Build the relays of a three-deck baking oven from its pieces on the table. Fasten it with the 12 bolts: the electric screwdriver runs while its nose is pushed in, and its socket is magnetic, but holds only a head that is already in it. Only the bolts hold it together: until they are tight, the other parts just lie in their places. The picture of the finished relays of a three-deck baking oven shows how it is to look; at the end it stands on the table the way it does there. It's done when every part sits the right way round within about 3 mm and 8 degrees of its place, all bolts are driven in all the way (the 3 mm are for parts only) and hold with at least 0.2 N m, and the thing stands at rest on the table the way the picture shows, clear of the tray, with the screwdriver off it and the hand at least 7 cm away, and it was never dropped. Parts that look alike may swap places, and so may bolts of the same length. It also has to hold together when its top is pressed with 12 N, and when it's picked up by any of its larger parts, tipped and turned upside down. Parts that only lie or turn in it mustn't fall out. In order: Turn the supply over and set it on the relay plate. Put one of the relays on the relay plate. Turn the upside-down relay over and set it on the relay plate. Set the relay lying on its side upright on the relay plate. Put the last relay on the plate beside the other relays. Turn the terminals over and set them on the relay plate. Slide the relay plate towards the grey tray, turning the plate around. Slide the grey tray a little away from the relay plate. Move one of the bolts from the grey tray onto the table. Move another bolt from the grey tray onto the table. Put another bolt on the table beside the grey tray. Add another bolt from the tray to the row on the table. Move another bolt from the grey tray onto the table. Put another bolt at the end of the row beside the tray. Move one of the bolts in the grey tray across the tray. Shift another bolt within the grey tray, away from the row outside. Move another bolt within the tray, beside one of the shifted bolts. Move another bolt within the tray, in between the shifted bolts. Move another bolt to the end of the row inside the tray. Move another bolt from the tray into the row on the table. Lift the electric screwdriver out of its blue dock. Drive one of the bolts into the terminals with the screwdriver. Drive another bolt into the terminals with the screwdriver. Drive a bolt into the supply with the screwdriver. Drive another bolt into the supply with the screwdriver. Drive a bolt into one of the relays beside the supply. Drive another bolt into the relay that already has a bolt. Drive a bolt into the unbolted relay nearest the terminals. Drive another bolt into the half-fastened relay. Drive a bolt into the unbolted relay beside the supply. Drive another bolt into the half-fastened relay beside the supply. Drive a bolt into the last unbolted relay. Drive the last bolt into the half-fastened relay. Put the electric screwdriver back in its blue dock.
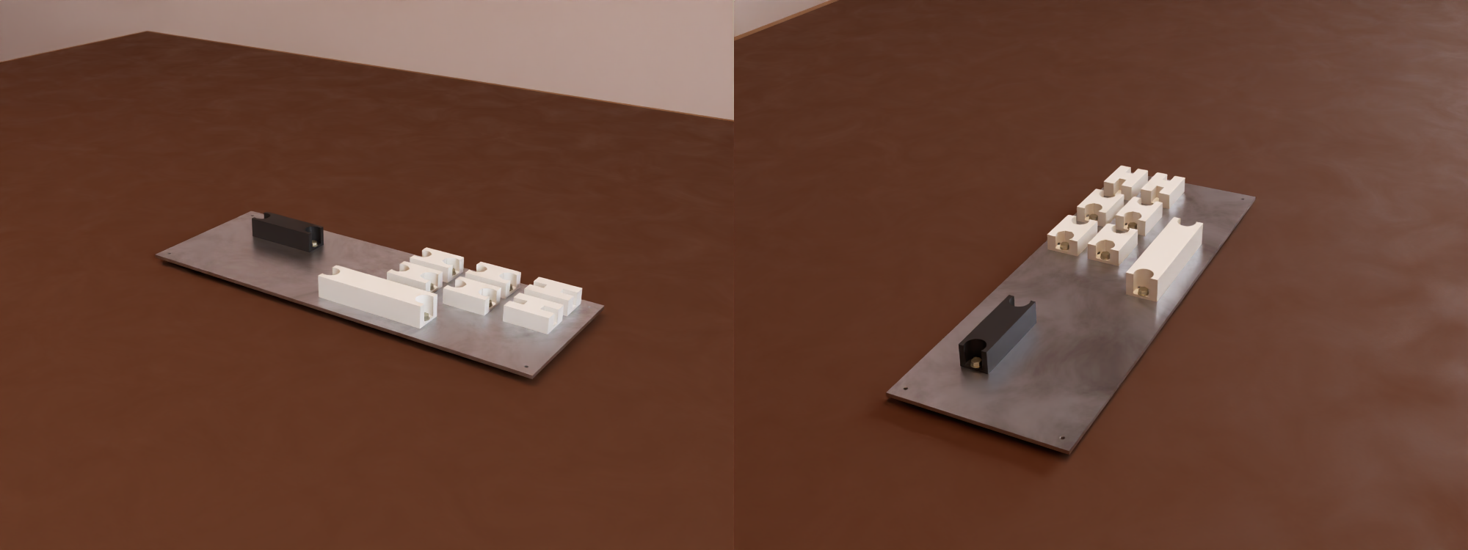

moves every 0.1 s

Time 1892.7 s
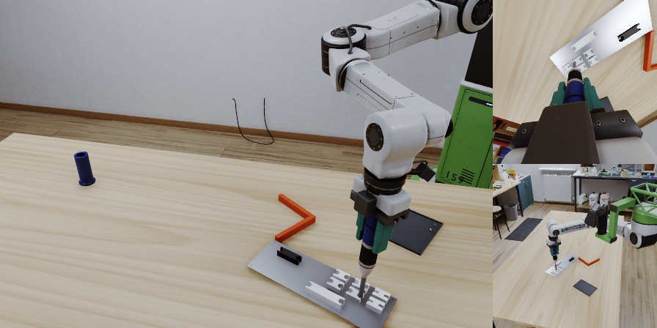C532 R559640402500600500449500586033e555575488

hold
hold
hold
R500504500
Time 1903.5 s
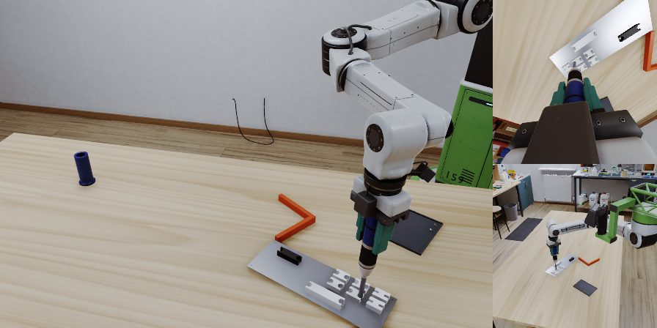C532 R559640402500600500449500586033e555575488

R503503499501500501500
R506502497502500503500
R509502495504500505500
R512502493505500508500e511493479
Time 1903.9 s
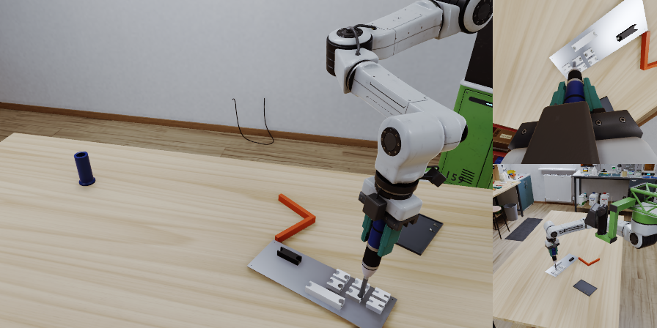C532 R562640400493600505449492586033e557574484

R514502492506500509500
R514502491507500509500
R514503491507500510500
R515504491507500510500
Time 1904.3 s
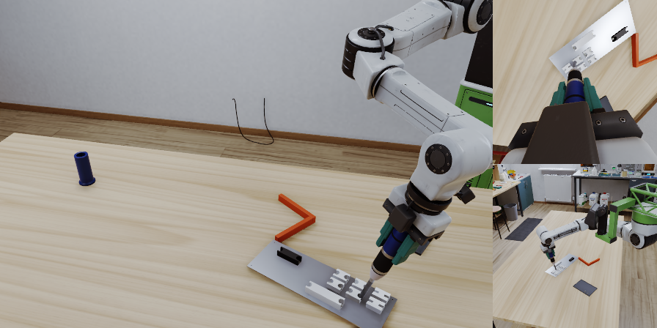C532 R567641396478596515452476584033e564571473

R514505491508500510500
R514506491508501509500
R513506491507501509500
R511506493506500508500
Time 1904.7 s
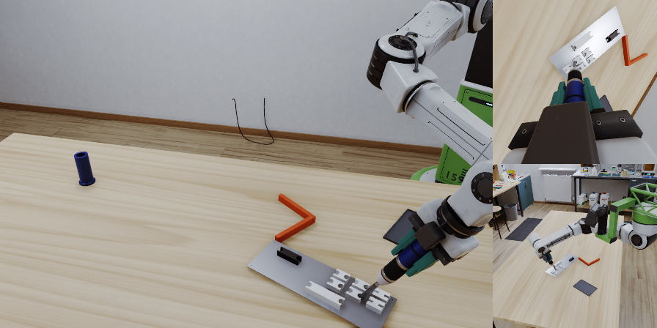C532 R573643392464590525457460581033e575572461

R509504495505500506500
R507499497503500503500e513498490
R505493498
R504487502499501499500
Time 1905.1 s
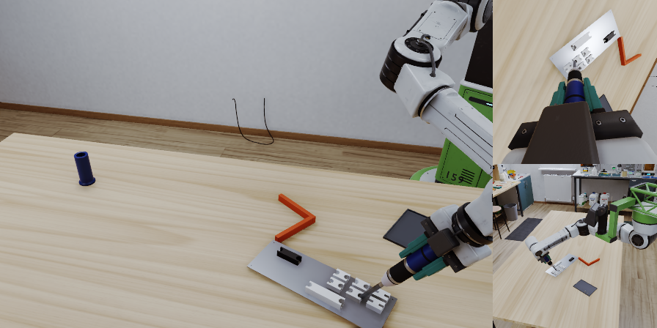C532 R575642391460587528458455579033e581572457

R503484507497502497500
R501480515494503494500
R500479522492504491500e462488533
R500480530489505489500
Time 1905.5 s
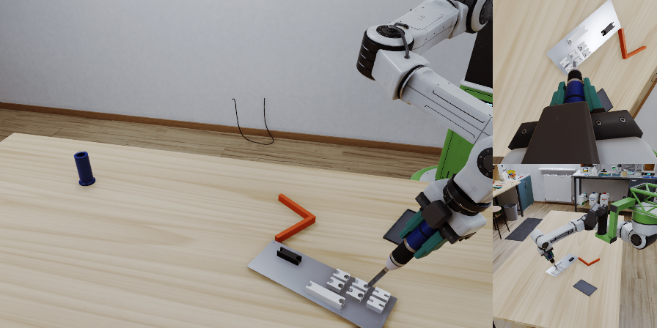C532 R576635398470593521458468585033e570568465

R500482535488505487500
R499485538487506486500
R500489538487506485500e465507562
R500492539487506485500
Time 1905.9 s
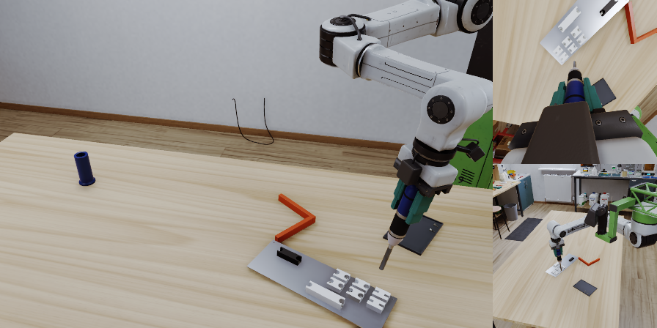C532 R576629414491600503462494592033e553569489

R500494540488506485500
R500498541489506484500
R501500541489506484500e489526570
R500503541489506484500
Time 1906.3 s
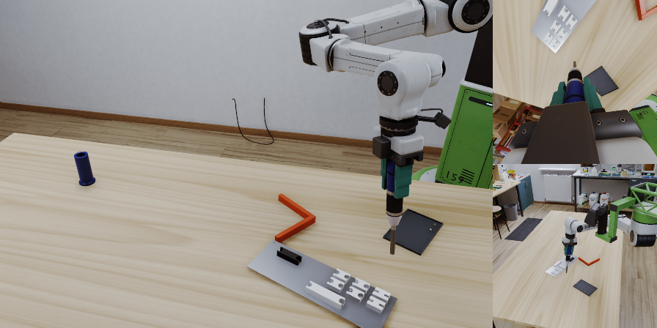C532 R576629431512598486471517594033e546578518

R500505540489506483500
R501506540489506483500
R502508540490505483500e520533568
R503511539490505483500
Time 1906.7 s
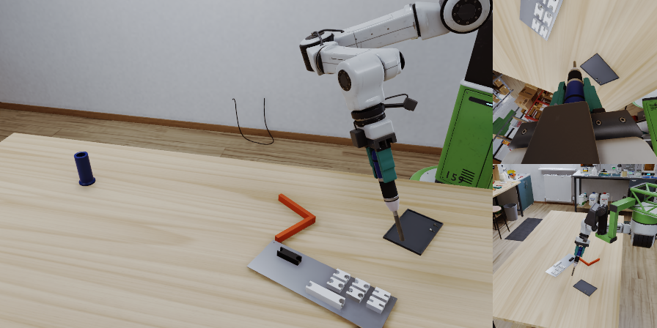C532 R576632448534589469486537592033e551593548

R503514537490505483500
R504517535491505483500
R504518535492504482500
R505520534492504482500e540526541
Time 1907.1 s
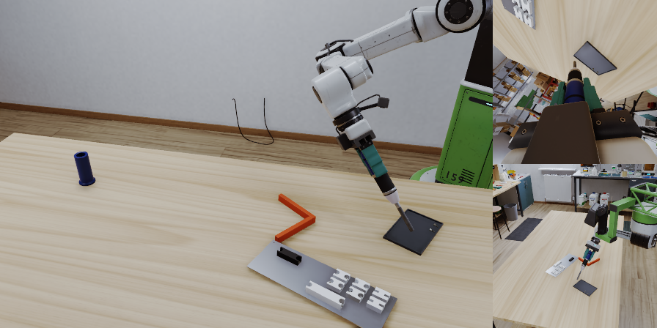C532 R578640463552572455504551586033e567607570

R506522534492504482500
R507524533492503482500
R506526532492503481500
R507529529493503482500
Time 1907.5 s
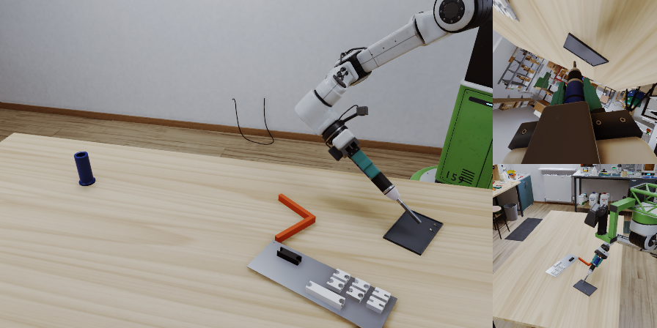C532 R581651476566550444523558578033e585617582

R508531526493502483500
R507529521495501486500
R505525515496501489500
R504519509498500493500
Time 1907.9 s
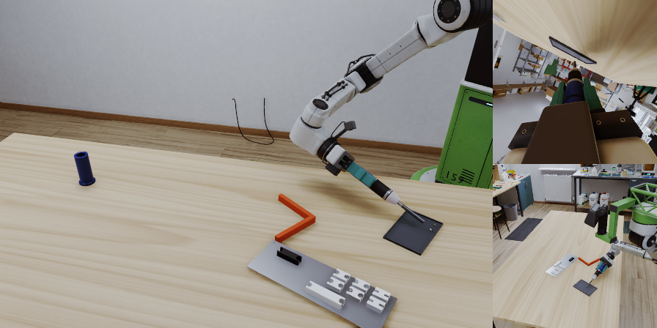C532 R584663484572533439536558573033e595624584

R504514504
R502509500500500499500
R501504499
R500501499
